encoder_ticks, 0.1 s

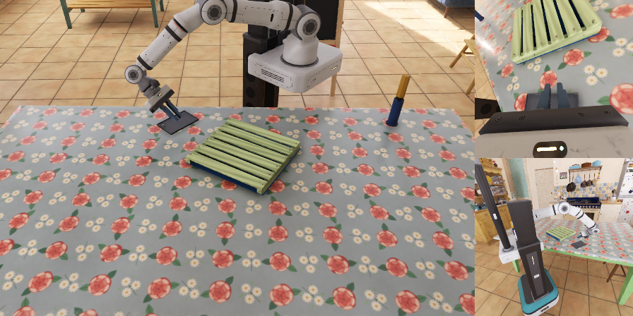R joints 116 70 60 30 88 52, -100 -564 824, 68 26 -69, 10 -96 -26, 12. Torso joints 518. Base. Camera 957 -1316 1672, -54 55 -64, 72 69 0
3372,2845,2734,2388,3049,2643,12,518,0,0,2048

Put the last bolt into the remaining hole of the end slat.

3420,2895,2657,2443,3074,2554,12,518,0,0,2048
